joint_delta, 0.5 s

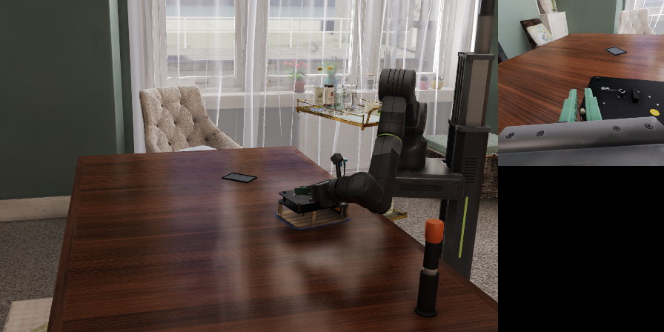R joints -73 74 59 -63 97 -42, 448 489 880, 72 -64 -25, -66 -75 0, 11. Torso joints 435. Base. Camera 474 2078 1403, 8 -96 -27, -100 -8 1

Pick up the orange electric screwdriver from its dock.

R501411521491530439500
